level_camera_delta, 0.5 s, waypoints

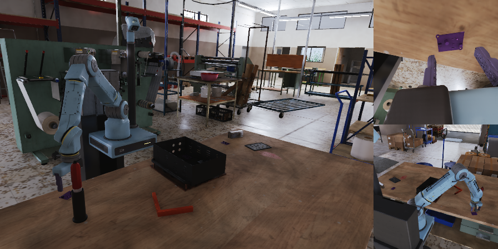R -441 505 870, 0 100 0, -25 0 -97, 63. Base. Camera 559, 1 28 96, 100 -4 0

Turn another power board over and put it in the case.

R500502500499502497492 B500500500
